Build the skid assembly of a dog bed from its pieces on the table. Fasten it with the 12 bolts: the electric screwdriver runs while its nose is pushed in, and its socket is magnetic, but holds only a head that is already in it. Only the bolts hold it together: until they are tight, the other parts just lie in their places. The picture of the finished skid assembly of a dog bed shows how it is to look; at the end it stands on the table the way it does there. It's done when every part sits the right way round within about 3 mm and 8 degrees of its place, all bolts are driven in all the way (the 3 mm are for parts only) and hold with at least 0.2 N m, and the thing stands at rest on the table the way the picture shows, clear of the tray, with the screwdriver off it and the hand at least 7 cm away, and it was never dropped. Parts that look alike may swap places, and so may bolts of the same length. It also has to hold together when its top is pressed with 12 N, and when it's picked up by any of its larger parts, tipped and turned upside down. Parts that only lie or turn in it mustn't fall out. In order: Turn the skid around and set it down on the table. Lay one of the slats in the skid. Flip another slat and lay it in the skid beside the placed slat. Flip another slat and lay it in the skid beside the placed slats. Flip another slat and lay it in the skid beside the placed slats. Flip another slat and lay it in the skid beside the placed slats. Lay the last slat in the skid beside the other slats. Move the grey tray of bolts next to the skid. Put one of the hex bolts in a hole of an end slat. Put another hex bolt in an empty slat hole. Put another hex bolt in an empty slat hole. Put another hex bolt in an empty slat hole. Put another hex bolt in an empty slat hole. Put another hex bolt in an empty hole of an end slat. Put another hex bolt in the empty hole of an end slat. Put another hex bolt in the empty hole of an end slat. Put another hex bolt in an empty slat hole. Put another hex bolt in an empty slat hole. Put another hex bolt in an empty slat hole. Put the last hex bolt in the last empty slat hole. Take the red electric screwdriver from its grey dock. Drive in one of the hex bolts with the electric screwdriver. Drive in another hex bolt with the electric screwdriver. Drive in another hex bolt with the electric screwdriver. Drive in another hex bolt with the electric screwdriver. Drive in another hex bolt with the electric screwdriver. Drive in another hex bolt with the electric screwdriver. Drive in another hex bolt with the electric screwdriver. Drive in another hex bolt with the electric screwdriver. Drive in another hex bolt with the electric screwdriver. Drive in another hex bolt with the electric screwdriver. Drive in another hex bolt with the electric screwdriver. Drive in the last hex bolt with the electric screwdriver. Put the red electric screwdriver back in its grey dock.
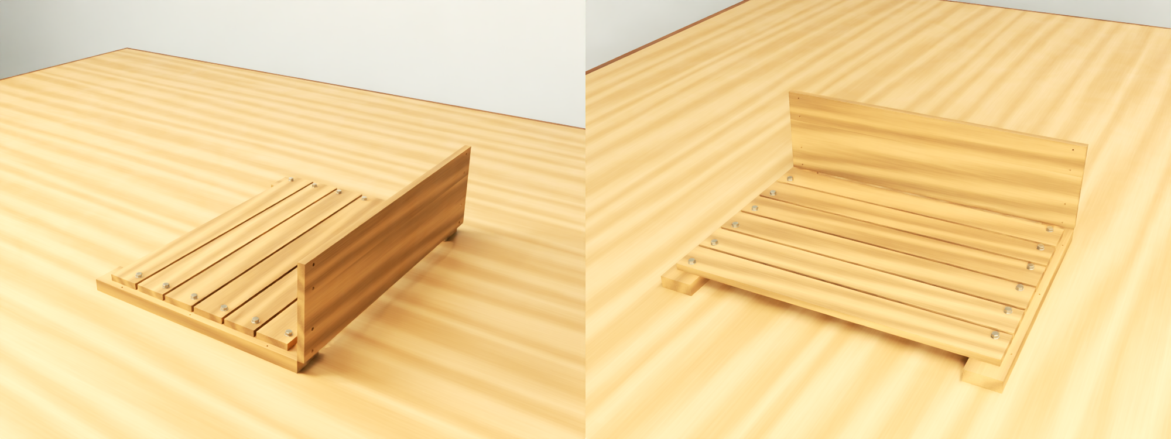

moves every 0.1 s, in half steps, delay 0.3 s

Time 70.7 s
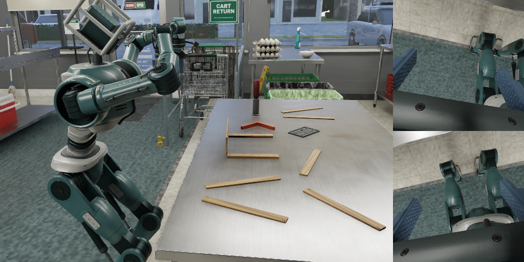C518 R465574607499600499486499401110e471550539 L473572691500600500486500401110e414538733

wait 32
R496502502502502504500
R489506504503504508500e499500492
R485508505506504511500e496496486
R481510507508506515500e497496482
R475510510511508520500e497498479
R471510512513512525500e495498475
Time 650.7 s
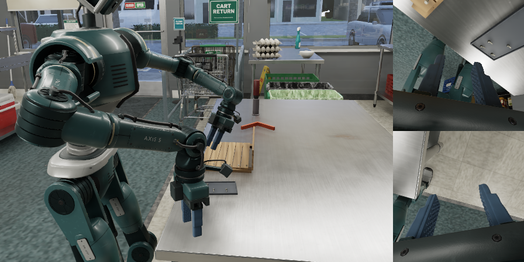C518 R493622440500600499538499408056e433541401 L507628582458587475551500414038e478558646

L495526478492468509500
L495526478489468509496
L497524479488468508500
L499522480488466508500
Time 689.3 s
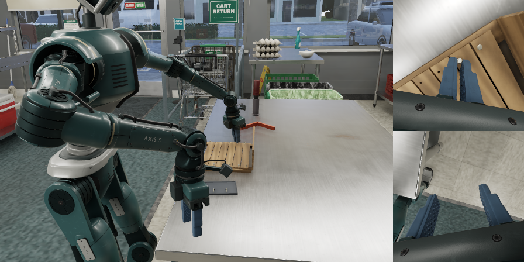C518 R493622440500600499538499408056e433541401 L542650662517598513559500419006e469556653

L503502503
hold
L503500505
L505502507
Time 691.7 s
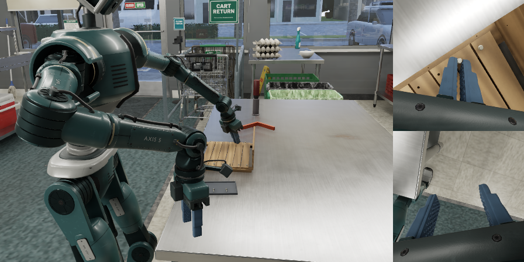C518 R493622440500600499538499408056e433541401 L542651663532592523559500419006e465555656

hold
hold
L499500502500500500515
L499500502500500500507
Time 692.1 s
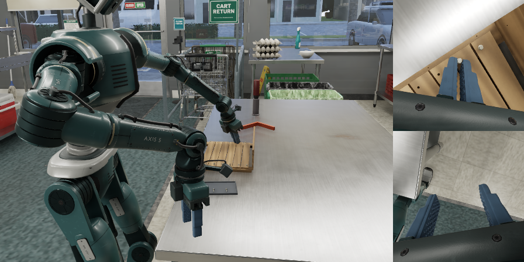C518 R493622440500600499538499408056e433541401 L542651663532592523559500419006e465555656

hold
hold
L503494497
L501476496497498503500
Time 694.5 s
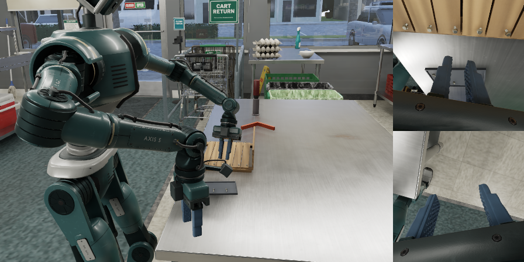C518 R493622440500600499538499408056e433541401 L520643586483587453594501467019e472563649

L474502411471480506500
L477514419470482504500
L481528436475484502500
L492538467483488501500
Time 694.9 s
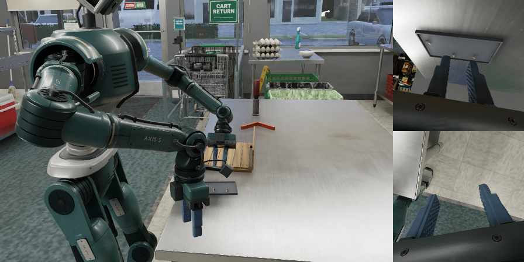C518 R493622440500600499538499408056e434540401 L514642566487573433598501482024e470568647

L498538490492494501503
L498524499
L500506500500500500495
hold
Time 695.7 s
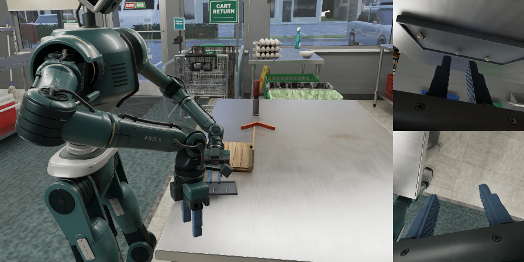C518 R493622440500600499538499408056e434540401 L511650555494560421600501493022e467578642

hold
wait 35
L500502497500500500494
L498504487
L497508479500502500494
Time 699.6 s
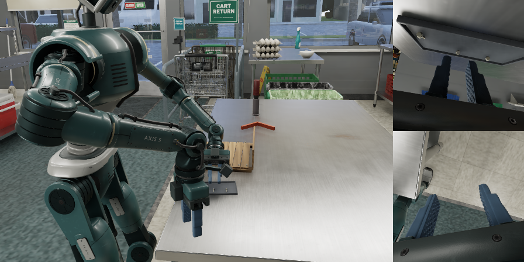C518 R493622440500600499538499408056e434540401 L511650555494560421600501493022e467578642

L497510476
L497510482
L498510490
L500510497
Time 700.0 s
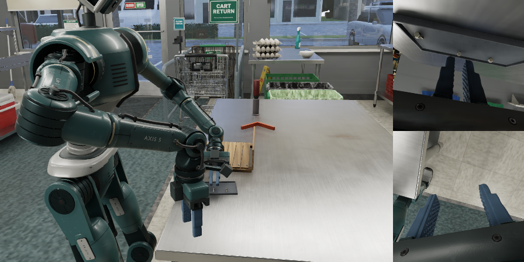C518 R493622440500600499538499408056e434540401 L510652551493560421600501492012e468580640

L500508500
L500506500
hold
hold
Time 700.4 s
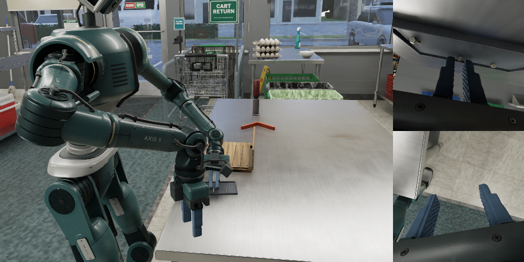C518 R493622440500600499538499408056e434540401 L510654550493560421600501492012e468581638

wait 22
L497500500
L497498500
hold
L500502500
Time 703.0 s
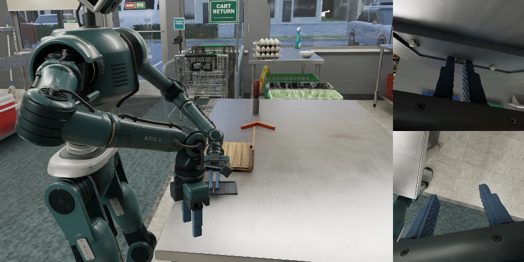C518 R493622440500600499538499408056e434541401 L510654550493560421600501492012e468581638

L500502500500500500487
hold
hold
hold
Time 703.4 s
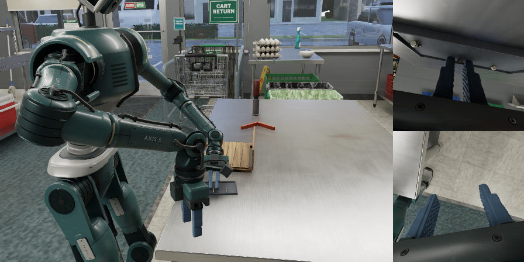C518 R493622440500600499538499408056e434540401 L510654550493560421600501492009e468581638

hold
L502484501503502500500
L503466503507506498500
L508462528513512498500e523456522
L513466561521516497500
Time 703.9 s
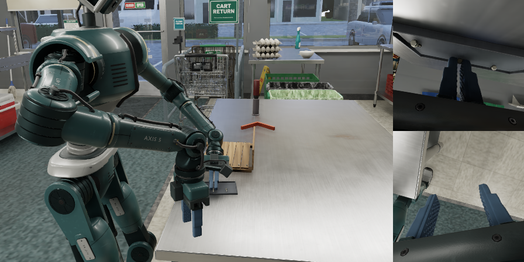C518 R493622440500600499538499408056e434541401 L510654550493561421600501492006e468580639

L519478585525518498500
L521490595527520497500
L525496600526522494500
L523496599526522491500
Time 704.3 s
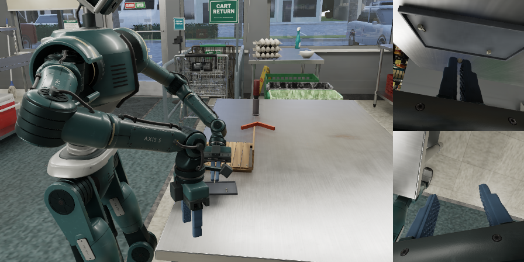C518 R493622440500600499538499408056e433541401 L512646559487570430598500482006e472570645

L522496600526520491500
L522496603526520491500
L521496605526522491500
L521498605526522488500e497472513
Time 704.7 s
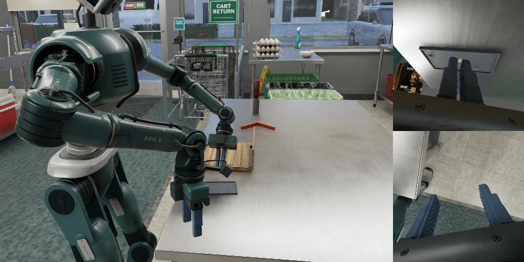C518 R493622440500600499538499408056e433541401 L517645581482583448594500467006e472563648

L521500605525520487500
L522498606525520487500
L523498605523522486500
L523498605524522484500
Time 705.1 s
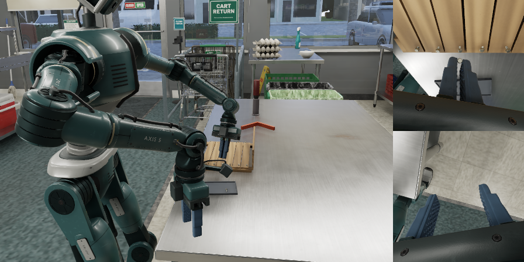C518 R493622440500600499538499408056e434540401 L522644604482593468588500452006e471557651

L521498605523520483500
L521496605521520481500
L519496604521520481500
L516496601521520481500
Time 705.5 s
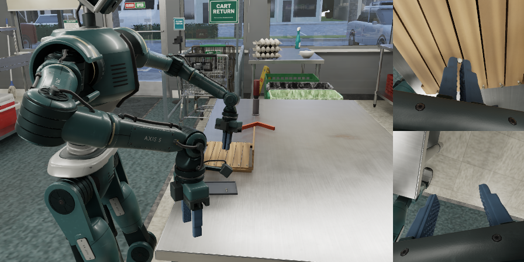C518 R493622440500600499538499408056e434541401 L527644627490599488579500438006e467554655

L517498597520520480500e481482516
L520500594517520480500
L514508573514516483500
L506518545510512488500
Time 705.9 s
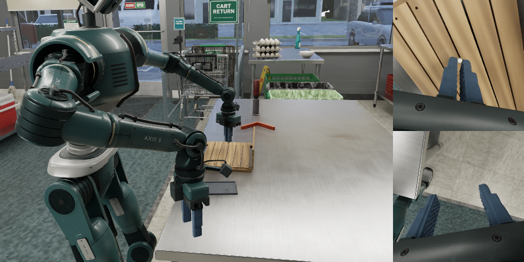C518 R493622440500600499538499408056e434541401 L531643650504600504568501427006e463551658

L504516520507506492500
L503508505503502497500
hold
L498500499
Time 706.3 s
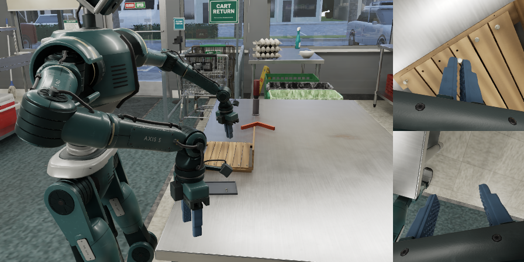C518 R493622440500600499538499408056e433541401 L533645664516598512559500420006e461551659

hold
hold
hold
hold
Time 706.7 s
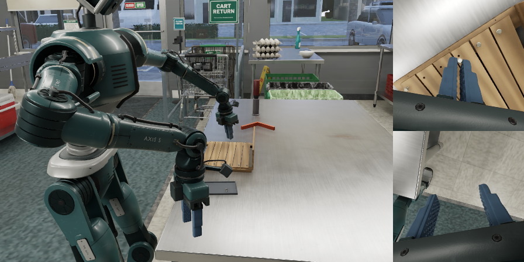C518 R493622440500600499538499408056e433541401 L534646664517598513559501419006e461551659

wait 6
L500502500
L500508500
L500514500
L500514500
L500514500
L500512500
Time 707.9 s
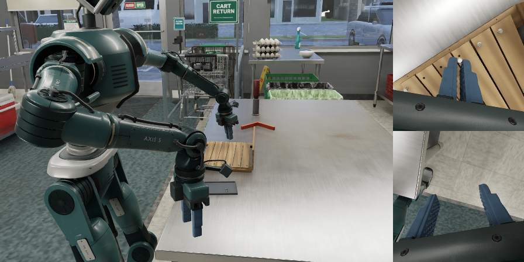C518 R493622440500600499538499408056e433541401 L534648664517598513559500419006e462552658

L502510501
hold
L502504501
L503506503
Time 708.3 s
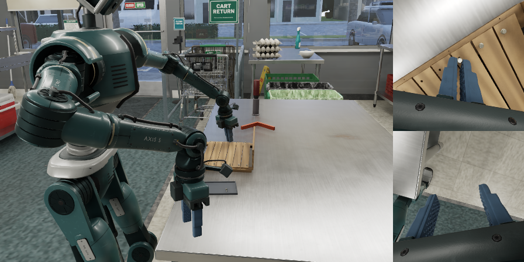C518 R493622440500600499538499408056e433541401 L534650664517598513559500419006e463553658

hold
L505506504
hold
L505506504
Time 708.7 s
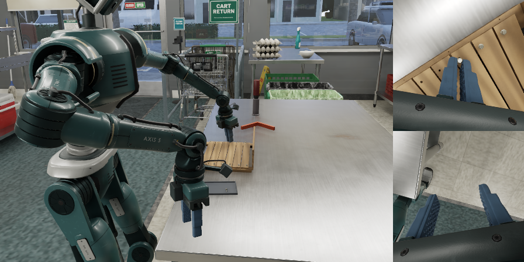C518 R493622440500600499538499408056e433541401 L534650664516598513559500419006e463553657

L503502503
L505500504
L505500504503498497500
L502502504505498491500
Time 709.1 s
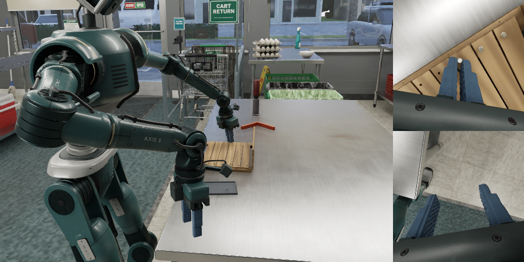C518 R493622440500600499538499408056e433541401 L535651664516598513559501419006e463554657

L499502502508500488500
L499502502512500486500
L497504500512500486500
L497504500509500487500
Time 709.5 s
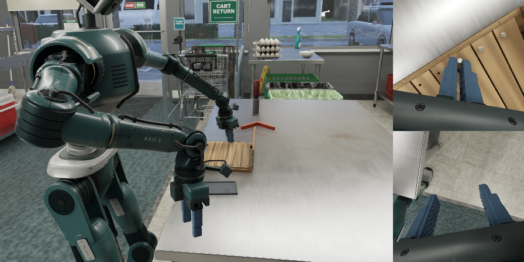C518 R493622440500600499538499408056e433541401 L535651665522596516559500420006e462553658

L498504499506500490500
L498502499
L498500499501500498500
hold
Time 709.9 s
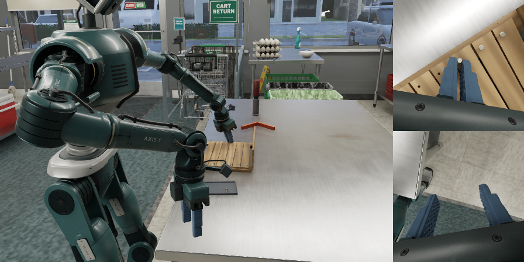C518 R493622440500600499538499408056e433541401 L534651664531592523560500420006e460553659

hold
hold
hold
hold
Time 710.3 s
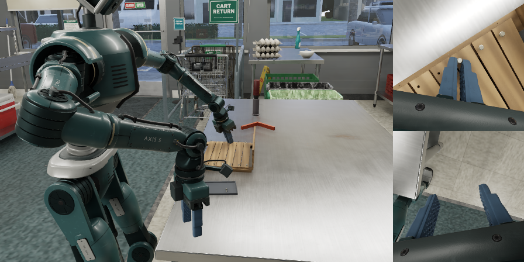C518 R493622440500600499538499408056e433541401 L534651664532592524560500420006e459553659

hold
hold
hold
hold
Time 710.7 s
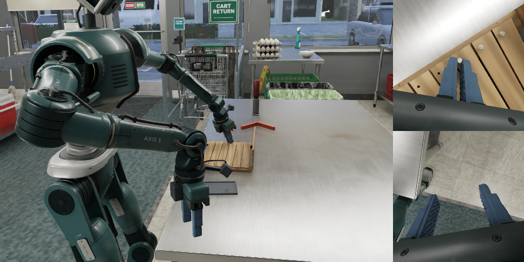C518 R493622440500600499538499408056e433541401 L534651664532592524560500420006e459553659

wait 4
L500500500500500500514
L500500500500500500507
hold
hold
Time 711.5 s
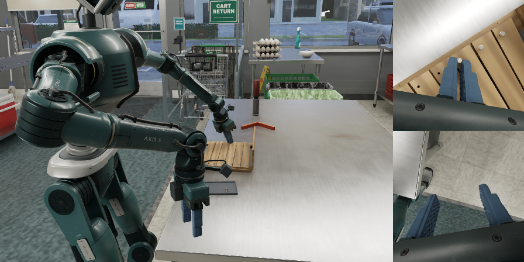C518 R493622440500600499538499408056e433541401 L534651664532592524560500420006e459553659

hold
L500484500499498502500
L501464498496496505500
L498464477491490511500
